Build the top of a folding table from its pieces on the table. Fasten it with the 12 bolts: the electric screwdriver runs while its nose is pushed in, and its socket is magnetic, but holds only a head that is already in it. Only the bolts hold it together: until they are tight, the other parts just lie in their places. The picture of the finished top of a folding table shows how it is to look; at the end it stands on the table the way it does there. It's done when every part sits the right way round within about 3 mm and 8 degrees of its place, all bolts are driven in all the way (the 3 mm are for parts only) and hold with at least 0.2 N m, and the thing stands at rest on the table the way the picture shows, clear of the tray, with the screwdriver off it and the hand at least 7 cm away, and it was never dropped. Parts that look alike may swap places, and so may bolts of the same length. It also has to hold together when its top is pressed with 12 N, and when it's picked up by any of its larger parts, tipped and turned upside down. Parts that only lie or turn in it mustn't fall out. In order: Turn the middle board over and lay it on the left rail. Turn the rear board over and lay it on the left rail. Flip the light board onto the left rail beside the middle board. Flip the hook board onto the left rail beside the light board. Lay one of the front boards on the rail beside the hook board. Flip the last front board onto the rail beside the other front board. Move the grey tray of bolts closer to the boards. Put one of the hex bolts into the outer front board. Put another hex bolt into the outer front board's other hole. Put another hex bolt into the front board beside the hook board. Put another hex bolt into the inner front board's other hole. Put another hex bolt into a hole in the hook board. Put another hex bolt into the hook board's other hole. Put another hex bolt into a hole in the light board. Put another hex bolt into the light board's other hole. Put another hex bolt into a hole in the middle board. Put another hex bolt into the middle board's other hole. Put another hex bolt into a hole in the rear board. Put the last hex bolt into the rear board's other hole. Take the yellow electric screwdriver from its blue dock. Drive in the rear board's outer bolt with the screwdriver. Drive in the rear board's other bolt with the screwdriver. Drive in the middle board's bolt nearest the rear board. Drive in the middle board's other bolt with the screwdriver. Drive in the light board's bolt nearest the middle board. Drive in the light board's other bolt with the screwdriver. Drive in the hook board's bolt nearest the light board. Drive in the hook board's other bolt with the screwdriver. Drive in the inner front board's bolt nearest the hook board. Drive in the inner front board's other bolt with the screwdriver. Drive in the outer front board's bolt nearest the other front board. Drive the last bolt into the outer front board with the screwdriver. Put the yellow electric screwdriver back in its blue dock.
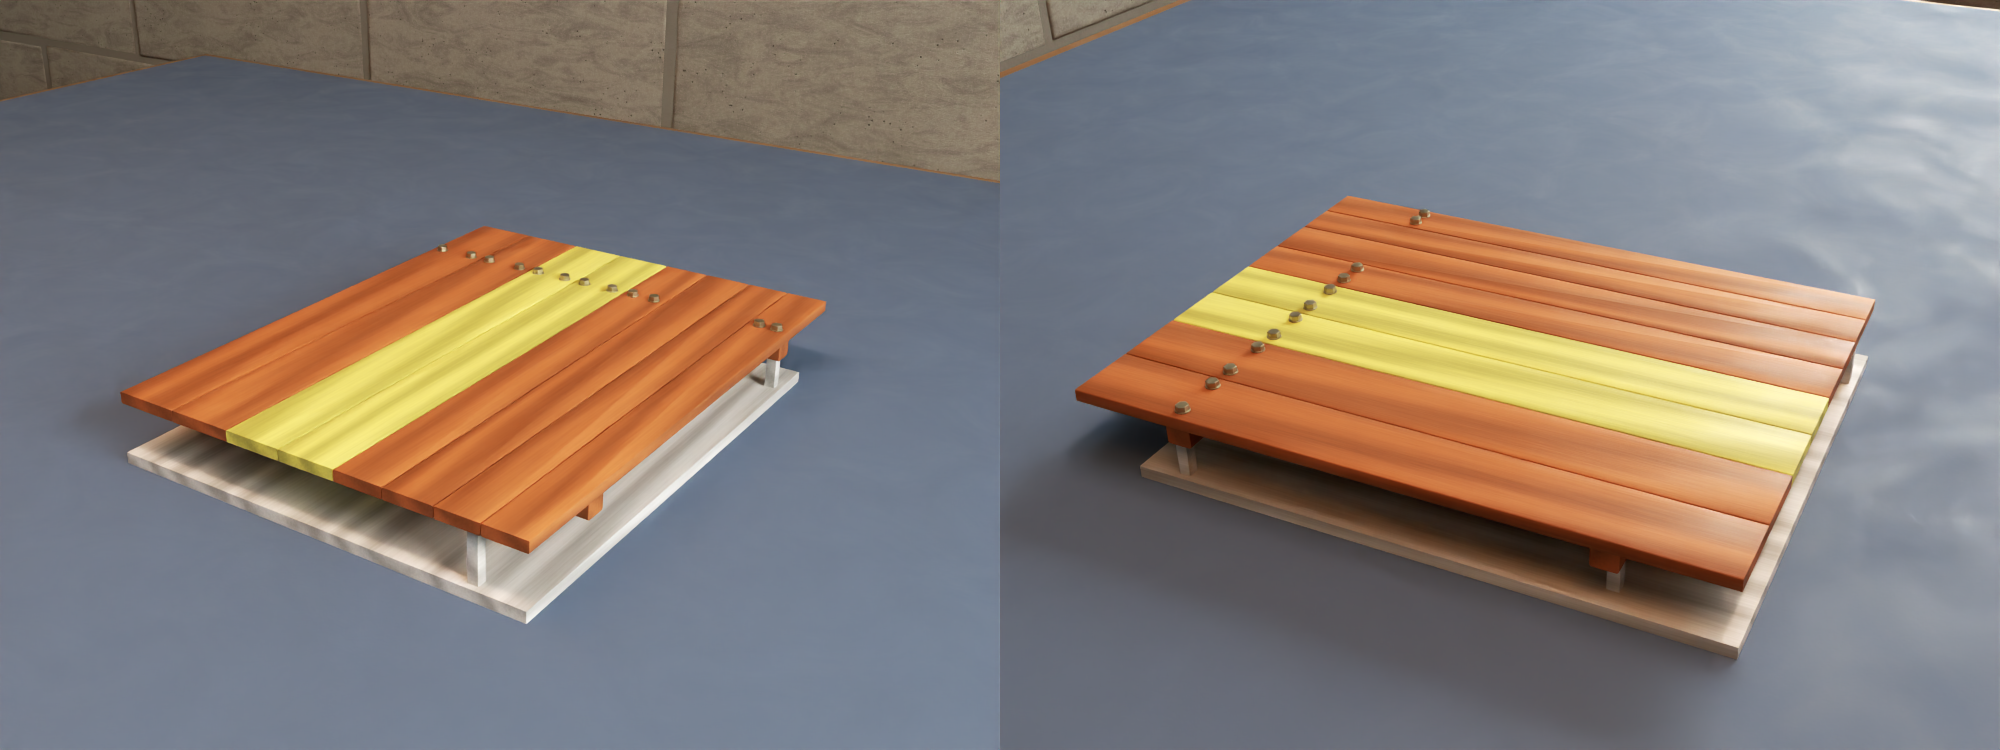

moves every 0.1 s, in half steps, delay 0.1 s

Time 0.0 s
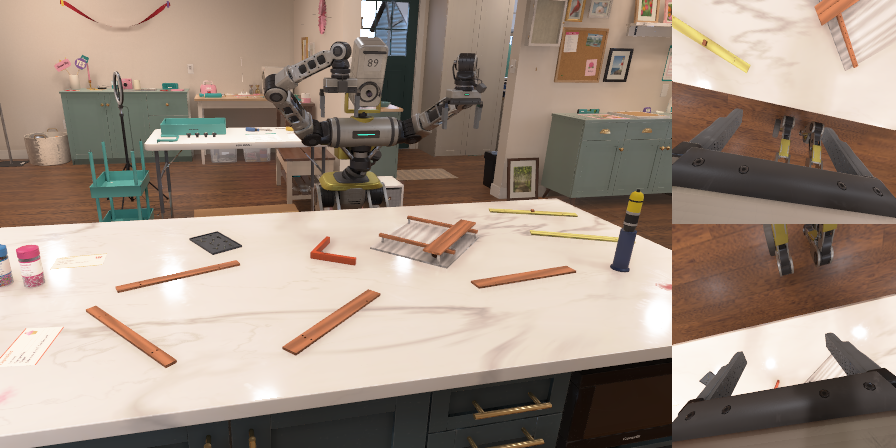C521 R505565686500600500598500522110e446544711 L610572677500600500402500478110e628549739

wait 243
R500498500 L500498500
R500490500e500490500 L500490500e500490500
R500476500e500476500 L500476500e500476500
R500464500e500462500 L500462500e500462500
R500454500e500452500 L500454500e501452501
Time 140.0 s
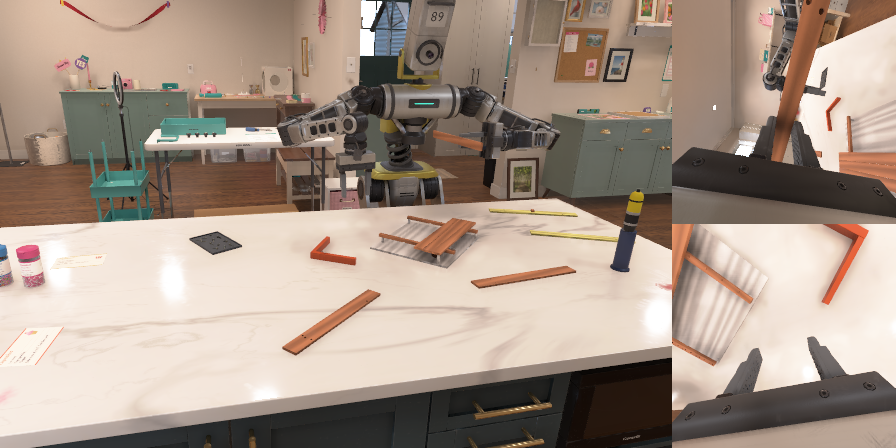C521 R518613605506600501404506472064e465574655 L598573625403499476501600494023e694580695

R571466517507480456500 L499502501458500489500
R582462523507476451500 L500504503451500487500
R589456525504476448500 L501504501448500487500
R591452523502476445500 L501502499448500487500
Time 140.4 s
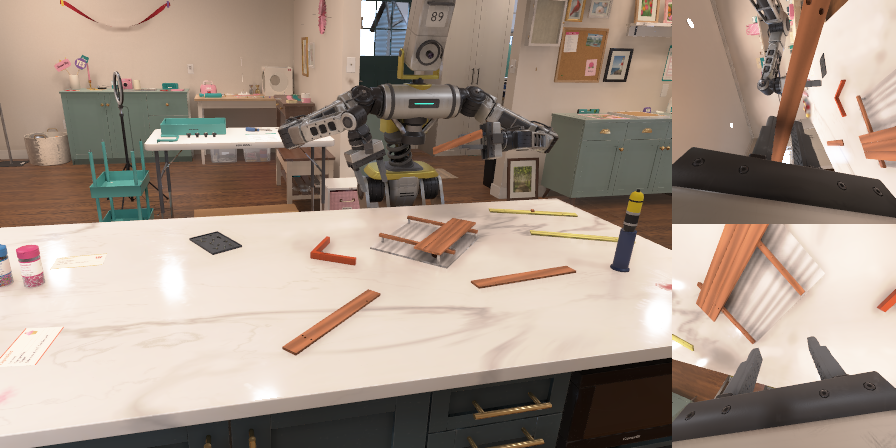C521 R534606609537593509417537458064e466576654 L598574625403500476509592462023e693583696

R589454522500478443500 L500502500454500488500
R587456522497480443500 L500504500464500490500
R584454522495482443500 L500502500475500493500
R584452522495482443500 L500500497483500496500
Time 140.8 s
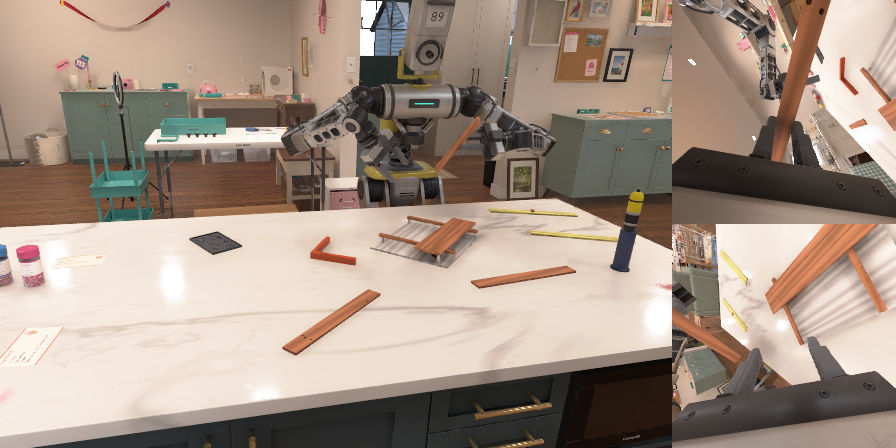C521 R553595614569570516447565446064e469581654 L598575625403500476516574435023e692587696

R585450523493484442500
R585450523490488441500 L500502500
R581450521489490443500
R578450518490492444500e560568508
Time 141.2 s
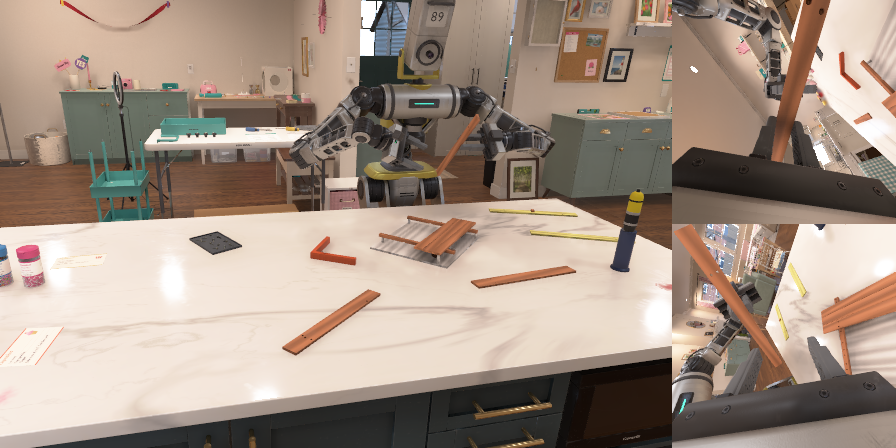C521 R572585619591536522484576437064e475592655 L598575625403500476517571431023e691587696

R567456515490496450500
R555464513492498459500
R538474509495498470500
R524484506497500481500
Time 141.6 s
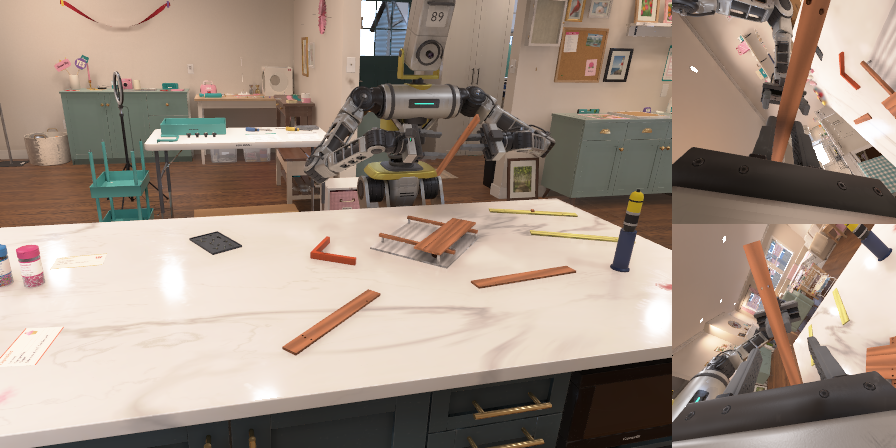C521 R585576622597505524513572432064e487605656 L598575625403500476517571432023e691587696

R511494503498500491500
hold
hold
hold
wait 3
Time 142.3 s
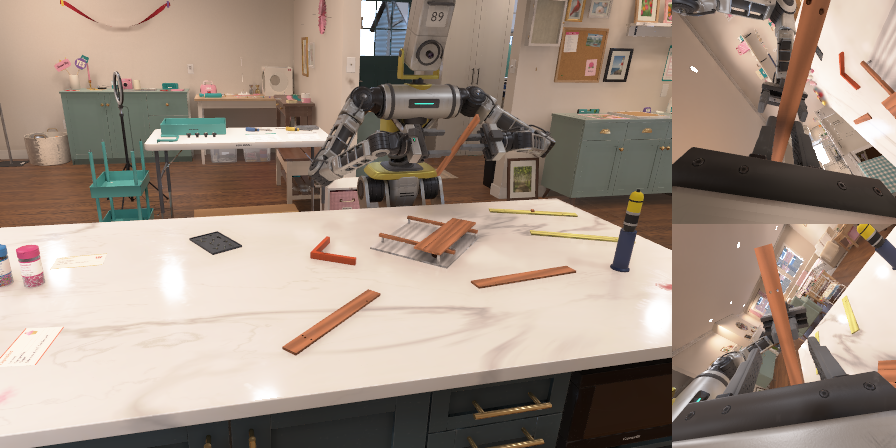C521 R587574622597500524517571431064e491607657 L598575625403500476517571432023e691587696

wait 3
R500500500500500500466
R506500500
R517502504
R529504506
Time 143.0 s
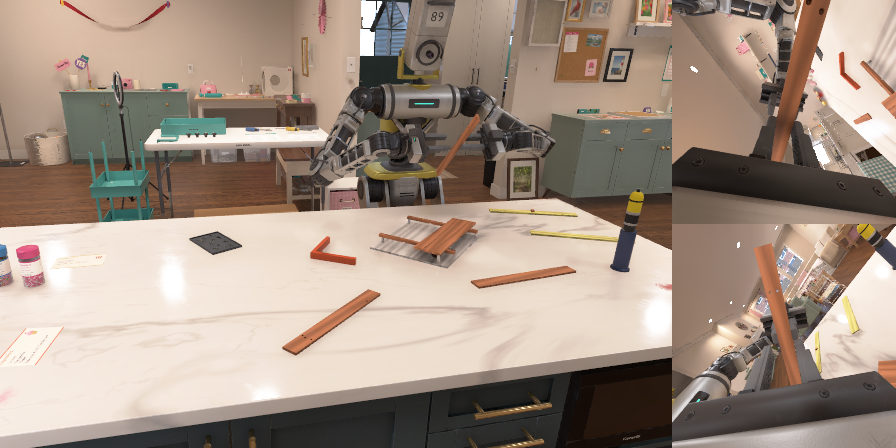C521 R589575623597500524517571431030e492608657 L598575625403500476517571432023e691587696

R536504508499500499500
R535504506
R529502506
R521500505
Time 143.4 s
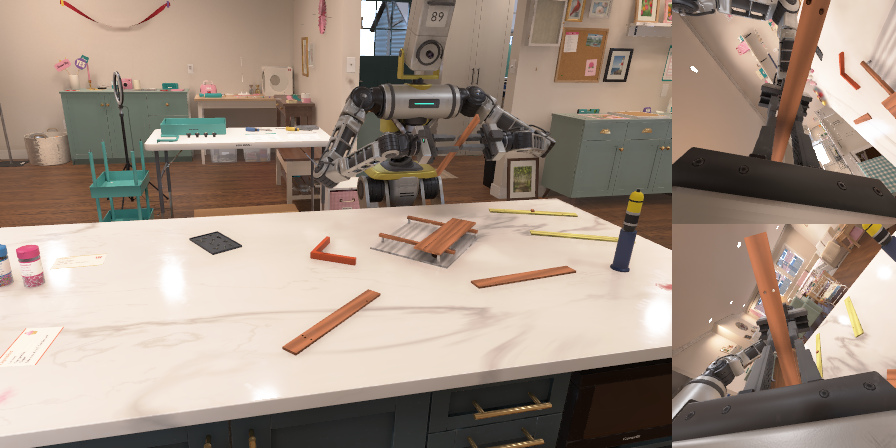C521 R595575624597500524517570431030e495609655 L598575625403500476517571432023e691587696

R514500504
R508500503
hold
hold
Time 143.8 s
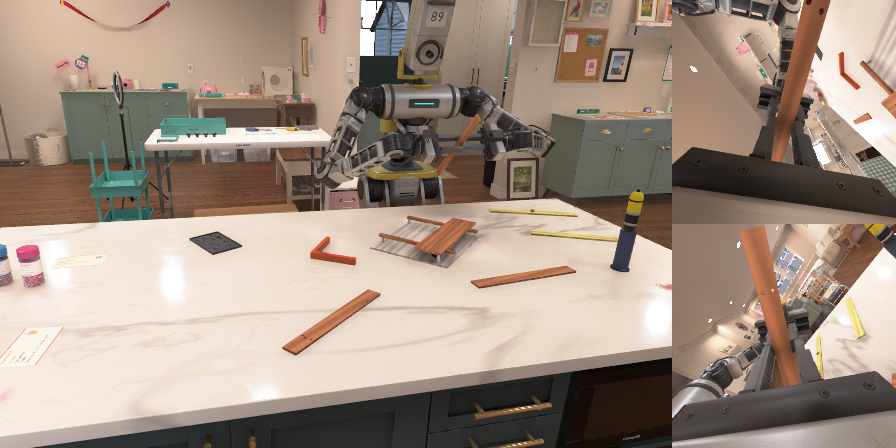C521 R598575624597500524517570431030e497609655 L598575625403500476517571432023e691587697

hold
hold
R501500501500500500494
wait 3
R501500499500500500496
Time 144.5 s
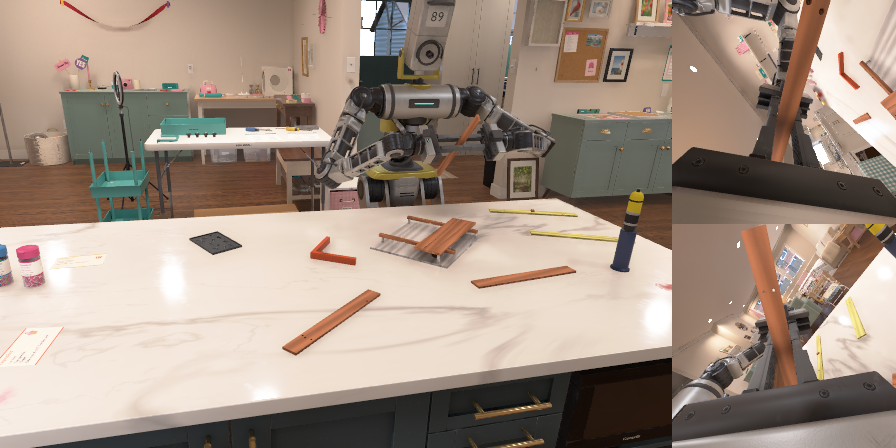C521 R598575625597500524517570431024e497609655 L598575624403500476517571432023e691587697

hold
R501502499500500500490
R500502500500500500490
R500502500500500500490
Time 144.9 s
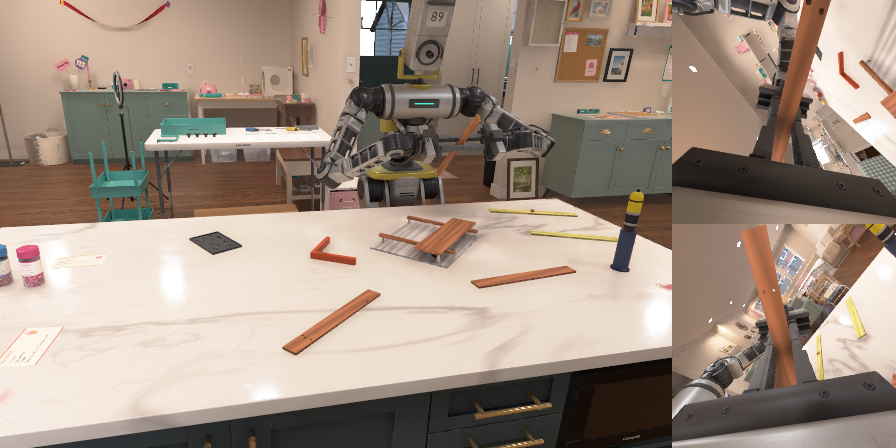C521 R598575624597500524517570431023e497609654 L598575624403500476517571432023e691587697

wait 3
R503500500
L499498501500502500514
L499498501500502500513
hold
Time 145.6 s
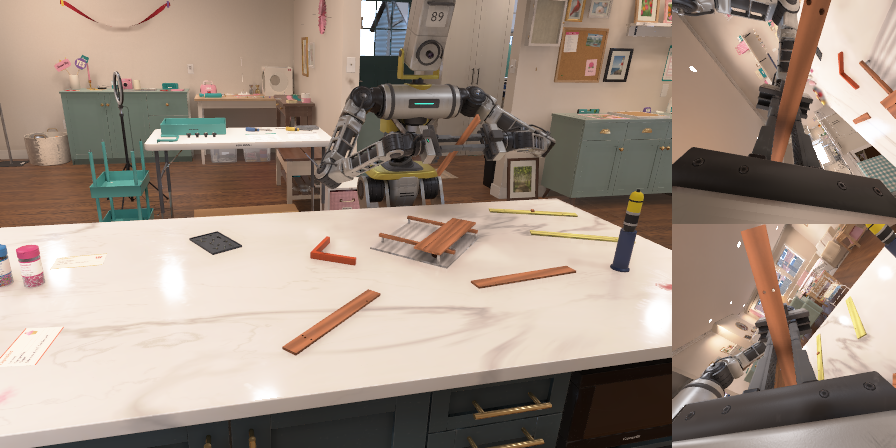C521 R598575624597500524517570431023e497609655 L598575625403500476517571431037e691587696

hold
R500500500 L497500500499500501518
R496500498 L503500500
R489500499500500500500 L513500502
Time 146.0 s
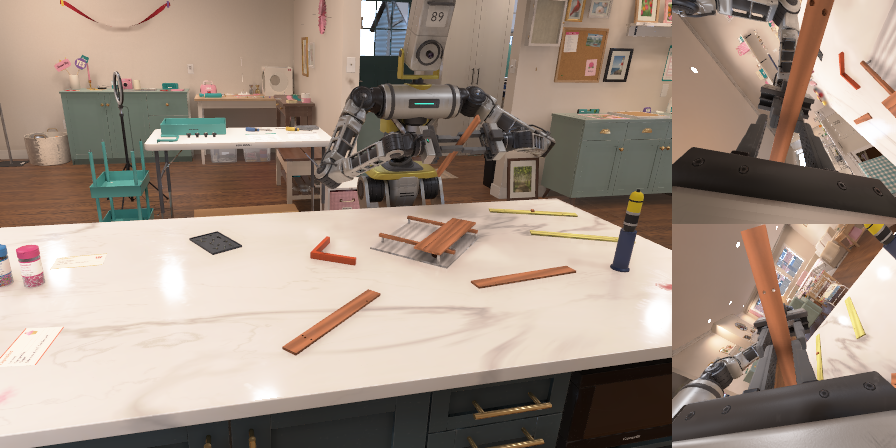C521 R598575624597500524517570431023e497609655 L598575625403500476517570431054e691587696

R476500494 L524500506
R466498493 L531500507
R469498493 L528500507
R479500495 L522500507
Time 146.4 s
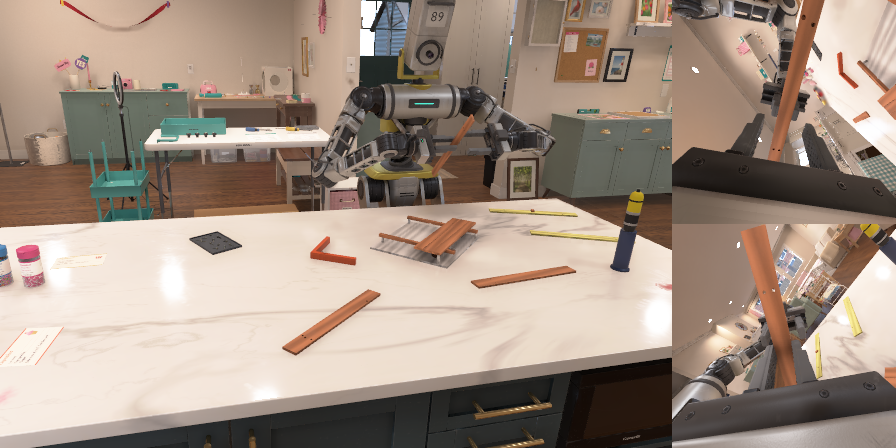C521 R593575623597500523517570431023e494608656 L603575626403500476517570431054e693587700

R489500497 L512500505
R496500498
hold
hold
hold
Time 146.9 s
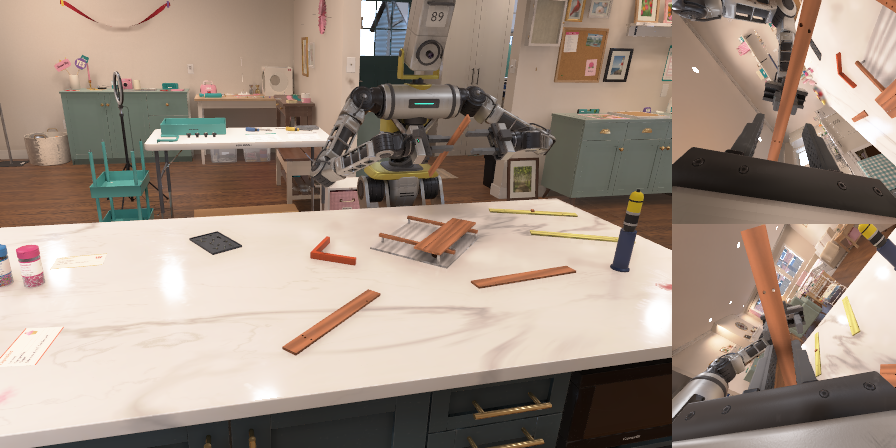C521 R591575623597500524517570431023e493608656 L605575627403500476517570431054e694586702

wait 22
R500500500499500501500 L501502501501500499500
R502500496493500504500 L507506502502500493500
R505502490485500508500 L517514504504500486500
R508502482474498516500 L531526507507500472500
R513504475465496524500 L543538512511500461500
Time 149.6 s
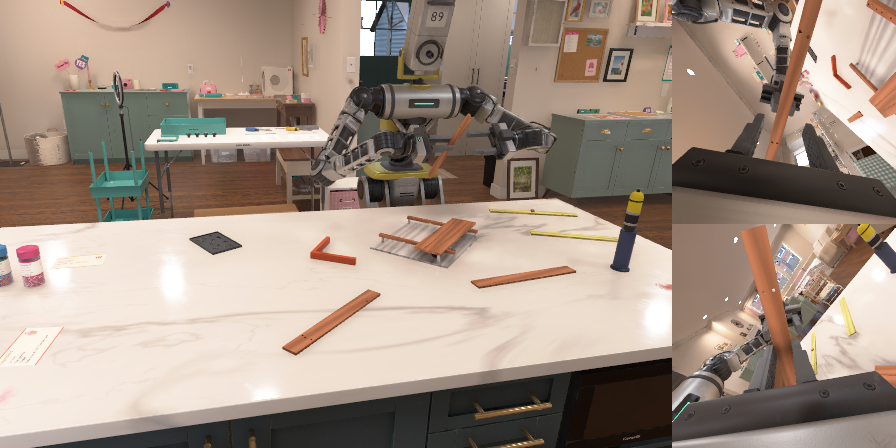C521 R591575622597504524515567427023e493607654 L607576627403505476520570432054e695584702

R514504468456494529500 L556548514513500451500
R516506464450490531500 L564556515514500444500
R516512464447486534500 L571558517515500441500
R516522464449482535500 L573558518515500441500
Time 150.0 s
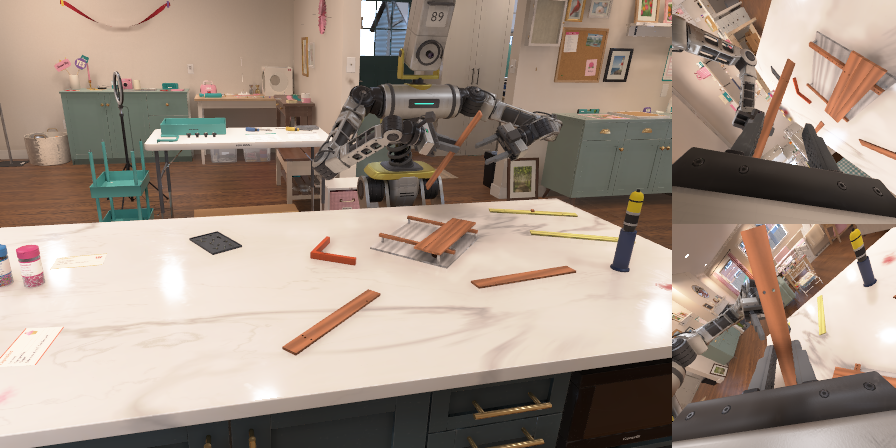C521 R594576615592531523508543410023e496597643 L618586630411540478544565438054e700573705

R515534463451478536500 L574556520515500441500
R513544464453476534500 L575552518516500440500
R512550465456474534500 L577552520516500440500
R512552465457470536500 L575552518516500440500
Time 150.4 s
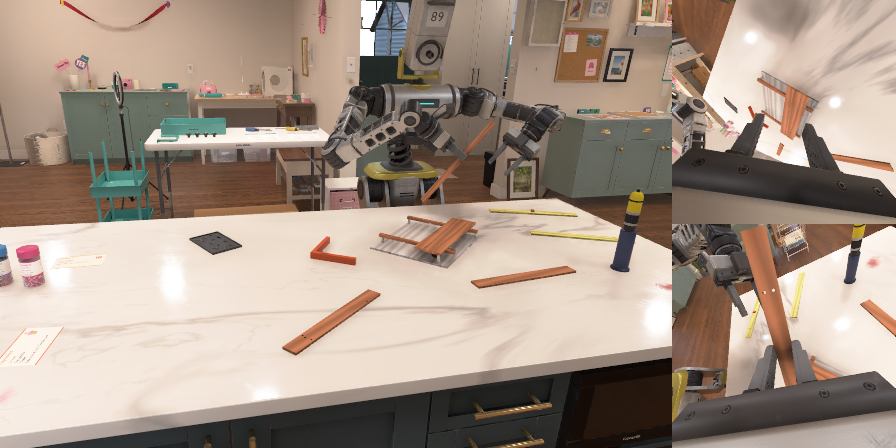C521 R597583607577561519516511402023e504586632 L635598634437576484569546444054e702566706

R510554464460466539500 L575552518515502441500
R510556464462466539500 L574548517513502443500
R510564464467464538500 L566542516513500448500
R510576464470460538500 L554532516511500458500
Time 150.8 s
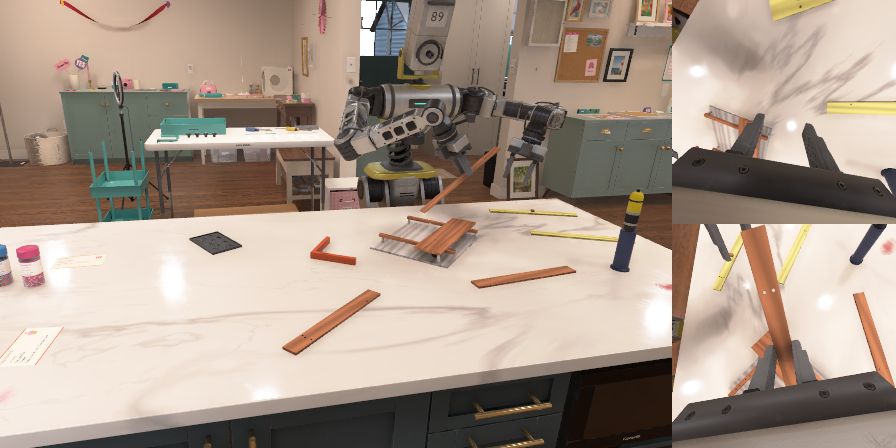C521 R600595600551585513540490409023e514577626 L651609638475597494583518447054e702563703

R510586464474458540500 L539522511509500471500e498492489
R510590464475460541500 L525514507505500482500
R507590466480462537500 L511506503502500490500
R506584471486466532500
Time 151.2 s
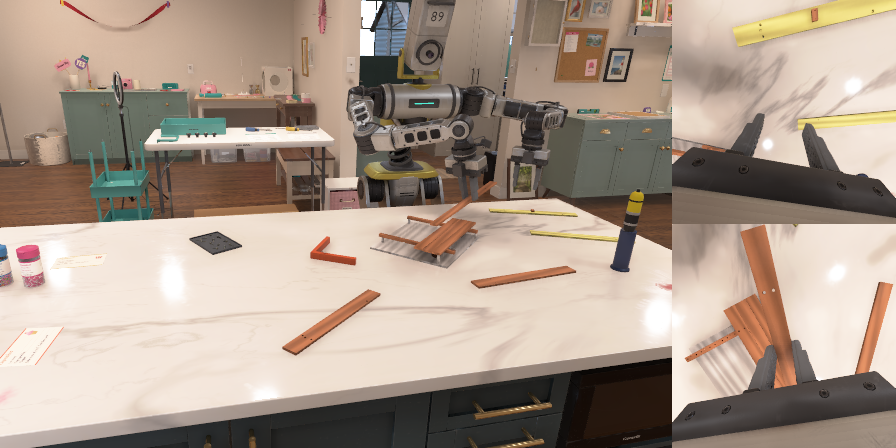C521 R602613592521598506569490428023e529572625 L660614640499600499586501448054e701562700

R505570479489474523500
R505556488492482515500
R503540495
R501522499500498503500
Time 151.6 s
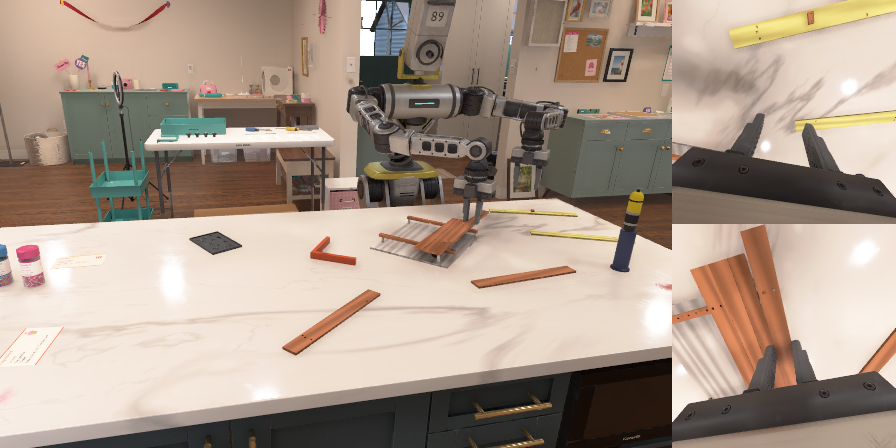C521 R603629587501600500583499444023e542572627 L661615640500600500586499448054e701562700

R501508499
hold
R500500500
hold
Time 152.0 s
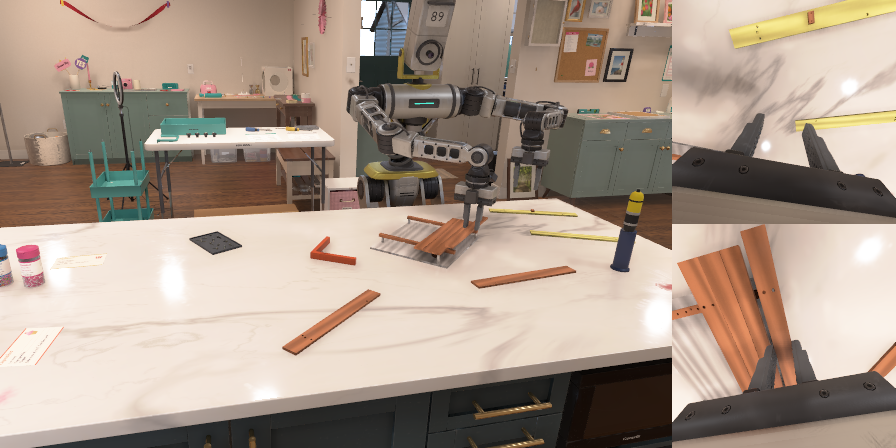C521 R603632587499600500584500445023e544573628 L661615640500600500586500448054e701562700

hold
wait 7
R499502501
R497510503
R494520505
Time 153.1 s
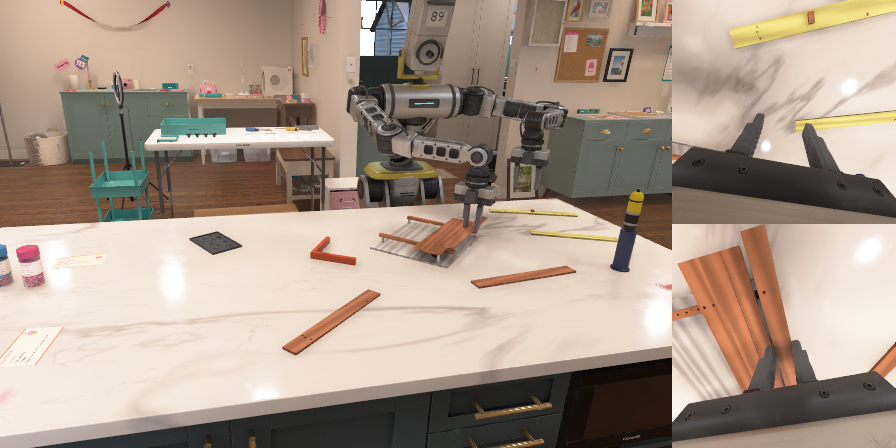C521 R603633587500600500584500445023e543574628 L661615640500600500586500448054e701562700

R491524505
R493522504
R499516501
R499510501
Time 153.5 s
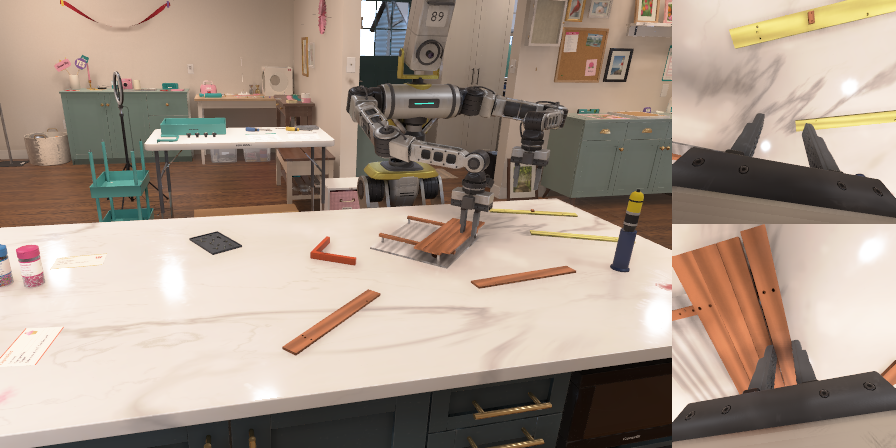C521 R601637588500600500584500445023e542576628 L661615640500600500586500448054e701562700

R497506503
R497502503
R497502503
hold
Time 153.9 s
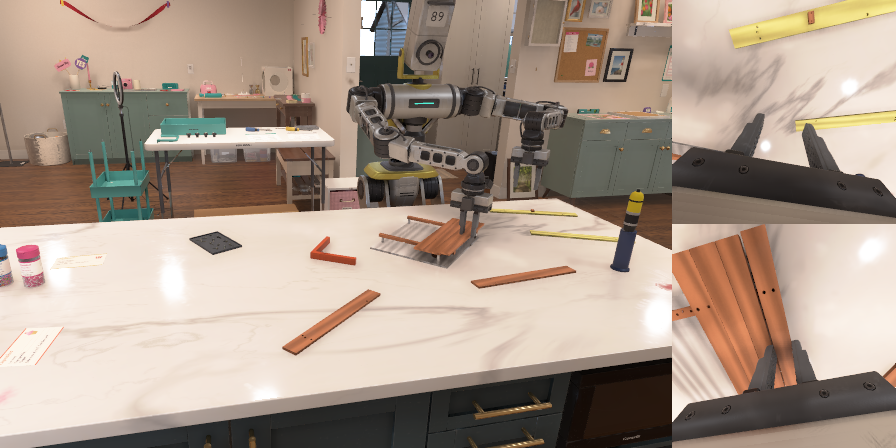C521 R601638588500600500584500445023e541576628 L661615640500600500586500448054e701562700

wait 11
R497502500500498500500
R496502501
R494502503
R496502501
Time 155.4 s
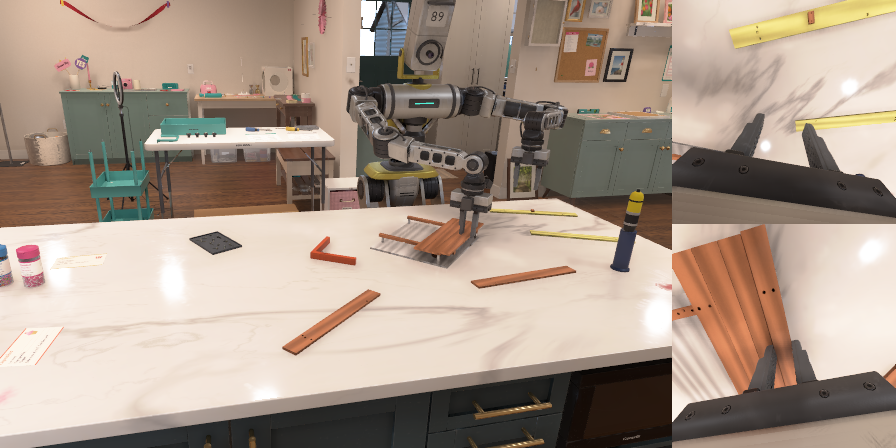C521 R601638588500600500584500446023e540577628 L661615640500600500586500448054e701562700

hold
hold
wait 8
R497502500500498500515
hold
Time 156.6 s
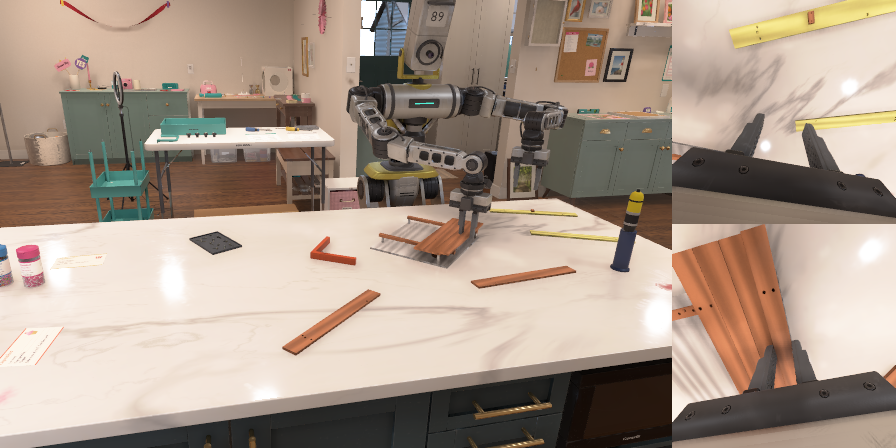C521 R601638588500600500584500446027e540577628 L661615640500600500586500448054e701562700

hold
hold
hold
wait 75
R500500500e501508501 L501500499500498500526
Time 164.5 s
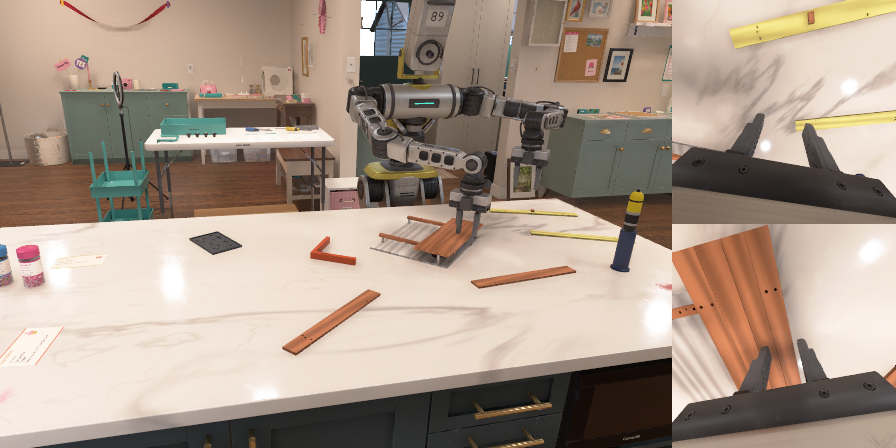C521 R600638589500600500584500446038e540577628 L661615640500600500586500448054e701562700

R500492500 L506502495500492500500
R500482500 L513502491500484500500
R494468500500504500500 L525502486500472500500
R487458504500510500500 L537504478500458500500
